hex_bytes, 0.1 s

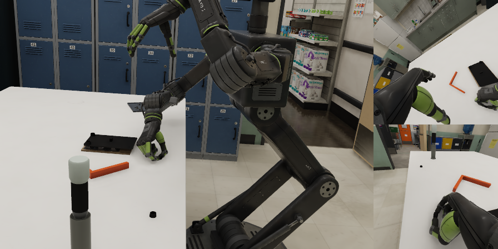R -52 509 1135, 45 85 -29, -54 0 -84, 4, tips 17 34 106, 18 61 107, 7 45 63, -10 43 56, -21 42 51. L -87 139 1043, 0 100 0, 98 0 21, 96, tips 15 12 123, 21 -106 124, 4 -106 125, -13 -107 122, -28 -104 102. Base. Camera 507, 2 31 95, 100 -7 0

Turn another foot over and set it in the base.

7FC804801800800800FFF7FE7F4804800800800800800800800800800800800800800800800800800800000800800800800800800800800800800800800800800800800800800
